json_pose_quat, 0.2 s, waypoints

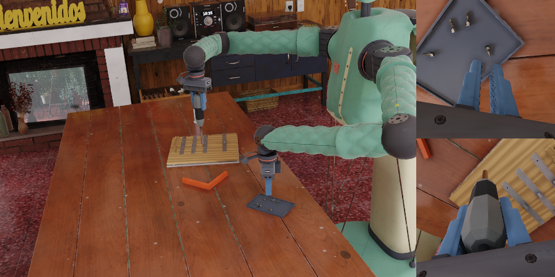R 736 -81 1022, 0 0 -100, 71 -71 -1, 34. L 570 307 803, 0 0 -100, -32 -95 0, 12. Camera 1000 1741 1659, -14 -91 -39, -98 19 -8
{"right": {"position": [0.736, -0.081, 1.022], "rotation": [0.002, -0.924, -0.382, 0.001], "gripper": 0.034}, "left": {"position": [0.570, 0.307, 0.803], "rotation": [0.002, 0.987, -0.160, 0.001], "gripper": 0.012}}

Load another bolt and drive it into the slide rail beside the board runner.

{"right": {"position": [0.766, -0.118, 1.010], "rotation": [0.001, -0.924, -0.382, 0.001], "gripper": 0.000}, "left": {"rotation": [0.002, 0.987, -0.161, 0.000]}}
